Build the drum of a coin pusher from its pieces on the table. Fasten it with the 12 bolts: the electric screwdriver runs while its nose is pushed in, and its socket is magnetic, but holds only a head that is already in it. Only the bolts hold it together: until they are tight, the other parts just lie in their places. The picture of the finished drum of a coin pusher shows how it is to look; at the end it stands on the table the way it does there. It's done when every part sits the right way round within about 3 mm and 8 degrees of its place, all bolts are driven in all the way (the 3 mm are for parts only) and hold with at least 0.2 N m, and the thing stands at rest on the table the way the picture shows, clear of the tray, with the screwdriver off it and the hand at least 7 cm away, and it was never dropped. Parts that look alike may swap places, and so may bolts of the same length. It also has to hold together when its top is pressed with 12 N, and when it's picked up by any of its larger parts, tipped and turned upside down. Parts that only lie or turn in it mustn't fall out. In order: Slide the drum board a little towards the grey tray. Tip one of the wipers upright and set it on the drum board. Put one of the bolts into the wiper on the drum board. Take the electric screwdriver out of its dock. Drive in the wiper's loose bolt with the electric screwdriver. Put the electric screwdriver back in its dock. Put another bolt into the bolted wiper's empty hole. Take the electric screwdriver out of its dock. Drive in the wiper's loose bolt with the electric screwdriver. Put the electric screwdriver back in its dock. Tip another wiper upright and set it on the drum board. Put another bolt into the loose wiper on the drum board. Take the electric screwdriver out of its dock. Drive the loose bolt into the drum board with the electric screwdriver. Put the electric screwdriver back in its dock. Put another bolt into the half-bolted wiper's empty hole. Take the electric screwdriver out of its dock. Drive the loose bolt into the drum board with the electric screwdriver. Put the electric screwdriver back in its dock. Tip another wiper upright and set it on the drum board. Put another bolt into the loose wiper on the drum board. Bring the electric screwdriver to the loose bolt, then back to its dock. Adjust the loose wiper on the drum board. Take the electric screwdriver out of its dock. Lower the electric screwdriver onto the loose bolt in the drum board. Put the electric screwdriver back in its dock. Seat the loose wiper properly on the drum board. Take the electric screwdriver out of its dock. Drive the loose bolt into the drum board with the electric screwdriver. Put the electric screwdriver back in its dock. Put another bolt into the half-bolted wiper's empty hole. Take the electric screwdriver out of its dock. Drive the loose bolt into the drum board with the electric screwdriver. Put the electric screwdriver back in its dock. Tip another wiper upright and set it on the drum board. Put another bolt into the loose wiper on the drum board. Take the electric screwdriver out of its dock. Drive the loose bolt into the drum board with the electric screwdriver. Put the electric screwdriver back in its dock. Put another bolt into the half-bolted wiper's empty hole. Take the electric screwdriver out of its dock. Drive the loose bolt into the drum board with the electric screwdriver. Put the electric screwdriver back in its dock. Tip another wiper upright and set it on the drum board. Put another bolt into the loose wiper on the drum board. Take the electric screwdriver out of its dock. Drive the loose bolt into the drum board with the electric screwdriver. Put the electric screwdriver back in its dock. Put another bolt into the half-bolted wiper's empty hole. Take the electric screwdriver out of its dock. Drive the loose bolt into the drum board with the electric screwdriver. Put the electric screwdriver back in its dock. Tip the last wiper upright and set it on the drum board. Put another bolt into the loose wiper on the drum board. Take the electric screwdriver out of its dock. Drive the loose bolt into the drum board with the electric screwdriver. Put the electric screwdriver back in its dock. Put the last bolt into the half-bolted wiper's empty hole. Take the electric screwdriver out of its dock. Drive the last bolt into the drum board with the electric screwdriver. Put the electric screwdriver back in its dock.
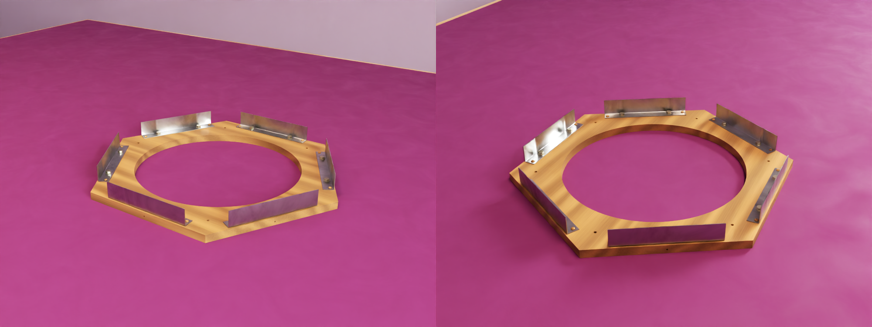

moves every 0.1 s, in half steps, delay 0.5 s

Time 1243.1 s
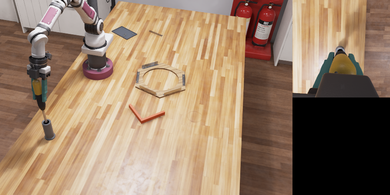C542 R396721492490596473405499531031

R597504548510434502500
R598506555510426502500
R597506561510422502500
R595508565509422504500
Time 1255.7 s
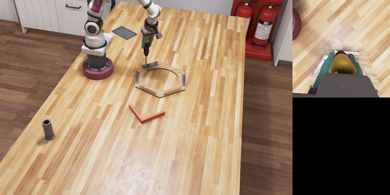C542 R505741625487596527590500543031

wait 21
R500502500
R498504499
R498506499
R500508500
R500508500
hold
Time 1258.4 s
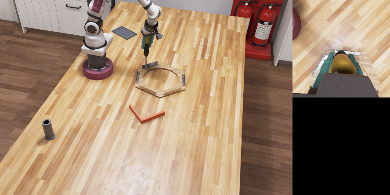C542 R505742624487596526590500544031

hold
hold
hold
hold
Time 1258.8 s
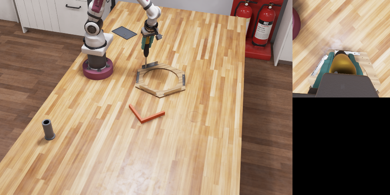C542 R505743624487596527590500543031

R500506500
hold
hold
hold
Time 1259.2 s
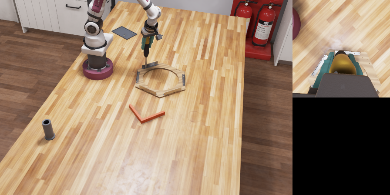C542 R505743624487595527590500543031

hold
hold
R499506502
hold
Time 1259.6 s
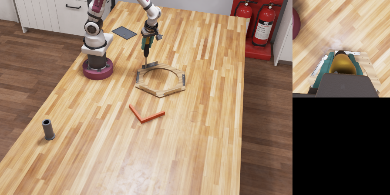C542 R505743624487595527590500543031

hold
hold
R498506499
hold
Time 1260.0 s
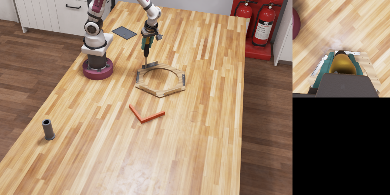C542 R505743624487596527590500543031

hold
hold
hold
hold
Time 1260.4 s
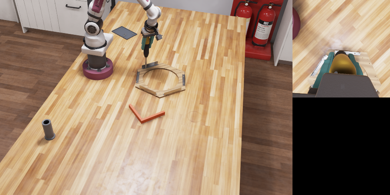C542 R505744624487596527590500544031

hold
hold
hold
hold
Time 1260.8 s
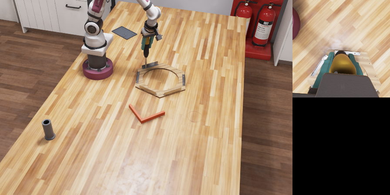C542 R505744624487596527590500543031

R499506502
hold
hold
hold
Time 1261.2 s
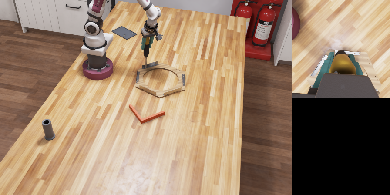C542 R505744624487596527590500543031

hold
hold
hold
hold
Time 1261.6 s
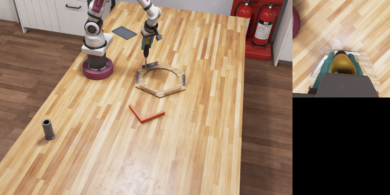C542 R505744624487596526590500544031

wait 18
R500506500
R502506501499500502500
R505506503497500505500
R509506504497500507500
R510506502498500510500
R512506503497500512500
R514506504494500513500
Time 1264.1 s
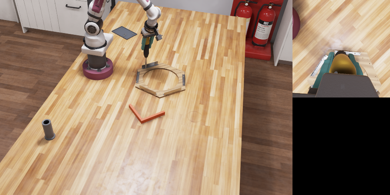C542 R505744624487596526590500544031

R513508506494500513500
R511508505495502511500
R511508505495500511500
R512508503495500511500
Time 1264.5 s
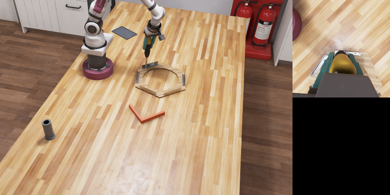C542 R507744625480595524590508544031

R512508503497500512500
R510508502496500509500
R507508503496500509500
R508508502496500509500
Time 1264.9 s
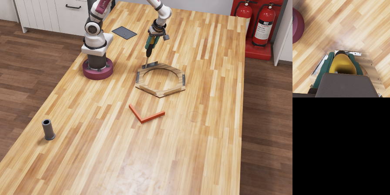C542 R510744626471593521589518543031

R508508502496500509500
R506508501497500507500
R505508503497500507500
R505510503496500509500
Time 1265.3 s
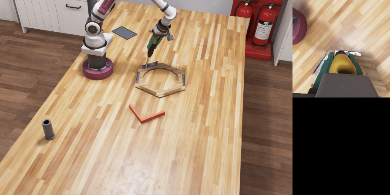C542 R512745627464591519587526542031

R507510503496500509500
R506508501497500507500
R505508503497500507500
R505508503497500507500
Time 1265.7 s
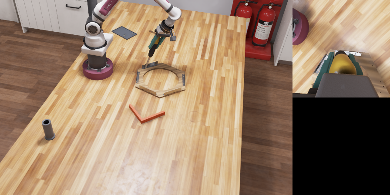C542 R514745628459589517585532542031

R504508502497498507500
R504508500497498505500
R503508499497500505500
R502508501
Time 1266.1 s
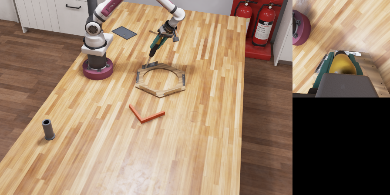C542 R516746628454587515584537541031

R500504500
R502500501
R502496501
R504492502
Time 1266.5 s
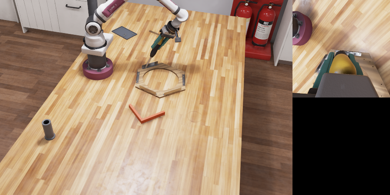C542 R518747629449585514581542540031

R506488501
R508482502
R508480502499500502500
R505482503
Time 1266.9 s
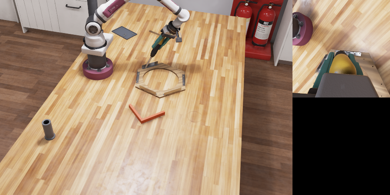C542 R518746629448585513581543540031

R504490502
hold
hold
hold
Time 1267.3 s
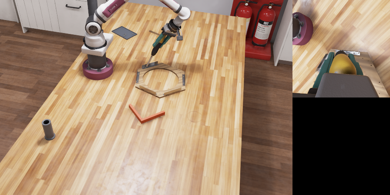C542 R520743629449585513581543540031

hold
hold
hold
hold
hold
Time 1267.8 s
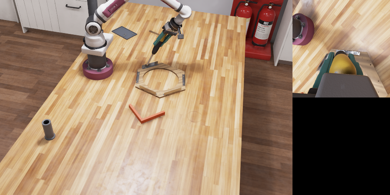C542 R520742630448585513581543540031

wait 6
R501496498
R507486490
R512478475
R504480444498506499500
R488484417495516497500
R475484404489532495500
R467484401485544495500
R459484399480552495500
R457486400479556497500
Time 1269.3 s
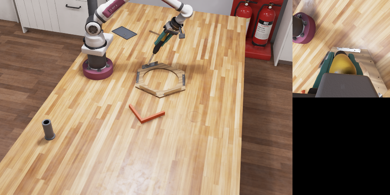C542 R521739624449585513582543538031

R454486401479560497500
R453486403479562497500
R449486403479564497500
R447486402478564499500
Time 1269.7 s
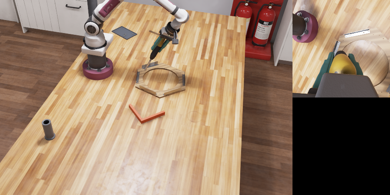C542 R515736604457588520590542509031

R446486404478564499500
R442486406480566500500
R440488407482566500500
R436488406482566500500
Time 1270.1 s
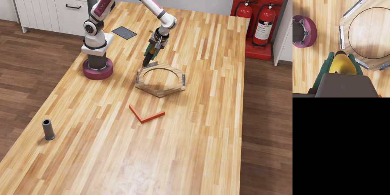C542 R505734583470592524586537464031

R435488407480566500500
R433486408482568500500
R430486409482568500500
R428486409482568500500
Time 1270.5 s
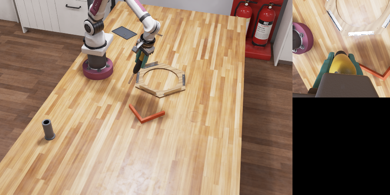C542 R493731564483596523560529425031

R427486412484568501500
R425484416484568501500
R421484419484568501500
R420486420484570501500
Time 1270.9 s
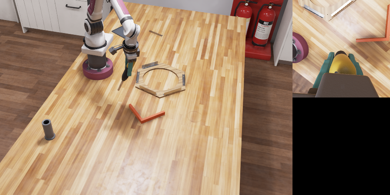C542 R479729545494598518518518403031

R417486423485570499500
R415486427485572499500
R412486429483572499500
R410486433482572500500
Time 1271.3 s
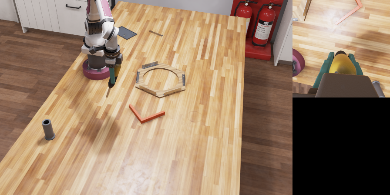C542 R463726528501600508471508405031

R406484436483574499500
R405484439485574499500
R402486445483576499500
R399488448483576499500
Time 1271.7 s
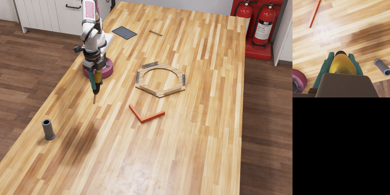C542 R446724513504600497428501430031

R398488454481572498500
R400488459483568499500
R412492467485554499500
R423494475489540499500
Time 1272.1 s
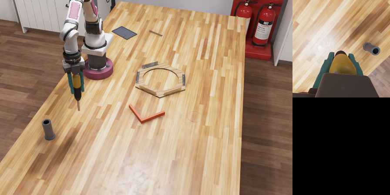C542 R426721501500599484403497475031

R437498483493522501500
R451500492497510501500
R465508499
R479516501
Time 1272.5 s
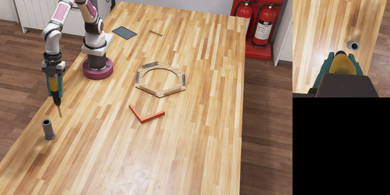C542 R408719494494597476402498518031

R490528502
R496540500
R499552502
R500560500
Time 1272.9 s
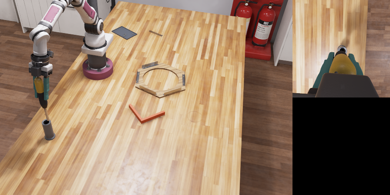C542 R396720492490596474405499531031

R502560501
R502558501
R502544501
R500532500
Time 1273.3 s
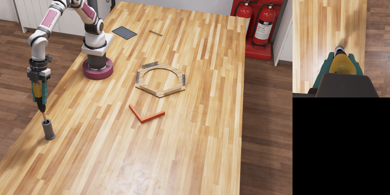C542 R394728492490596473405499531031

R500520500
R500516500500500500525
R500510500
hold
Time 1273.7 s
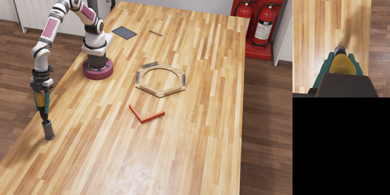C542 R394740492490596473405499531031

hold
hold
hold
hold
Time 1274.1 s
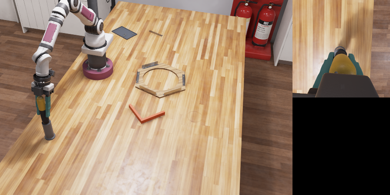C542 R394744492490596473405499531038

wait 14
R502498505
R506496520
R513496542
R524494567
R537494577
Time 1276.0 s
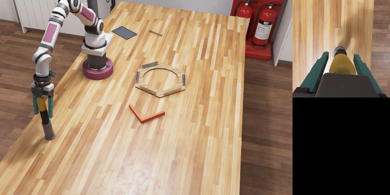C542 R394744492490596473405499531056

R567492550
R597492515
R611494504
R614498512502498496500
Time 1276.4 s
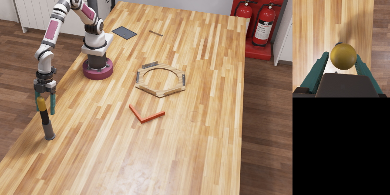C542 R396743498490596473405499531056

R611502524502494496500
R611504532501490494500
R608506542502488492500
R607508550502488492460
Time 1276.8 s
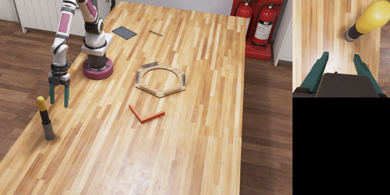C542 R414741506490596473405499531056

R601508557502486492460
R599506562504484491460
R595508567504484491468
R592510572504482491500
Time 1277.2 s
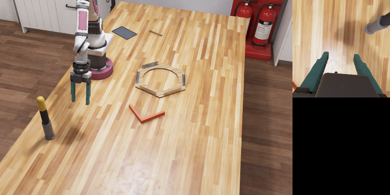C542 R437742512493596472403501526056

R588510577504482491500
R583510581506482492500
R579512586508482493500
R575512589508480493500
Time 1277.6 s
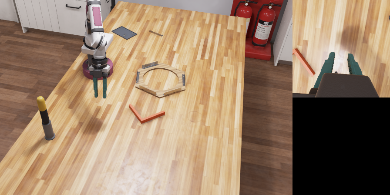C542 R454743522499596473402504518021

R574512592508480493500
R570512595508480493500
R567514596510480494500
R564514599510480494500
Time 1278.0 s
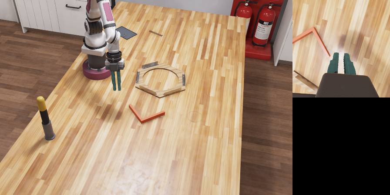C542 R473746540507597476400508504011

R560514602512480494500
R557514604511480496500
R552514604511480496500
R550512605511480496500
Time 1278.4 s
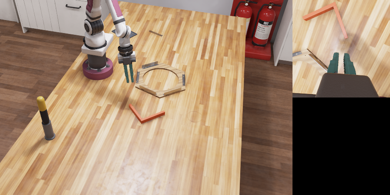C542 R487748559513597481401512491011

R545512610510482498500
R540512612510480498500
R536514612511480501500
R533516613511480501500
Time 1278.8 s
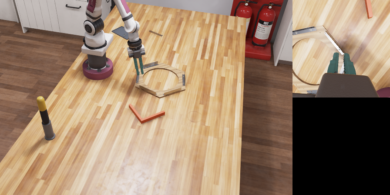C542 R499751579517598487403514478011

R530516614511480501500
R528514615511480501500
R523514615510482502500
R518514617508482502500
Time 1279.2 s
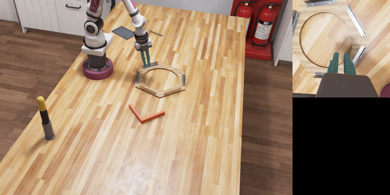C542 R507754601518598494407515467011

R512514619508480502500
R507516621507480503500
R501516620507482503500
R495514619507482503500
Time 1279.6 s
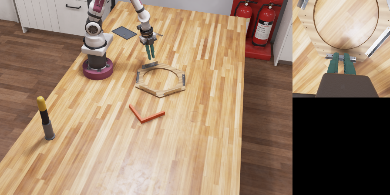C542 R513757623517599501412515456011

R490514619506482505500
R486514617506484505500
R481514615506484505500
R475514614505484504500
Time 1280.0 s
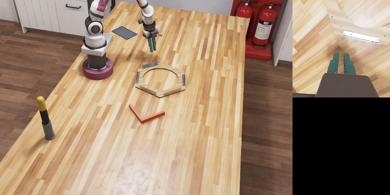C542 R515760644515599504417515446011

R468516613505486504500
R463516611505488503500
R456514607504488502500
R449514604504490502500
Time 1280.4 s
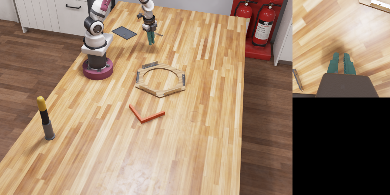C542 R512763670511599508424513436011

R438514599503494504500
R432514592
R430512578504498502500
R436512560
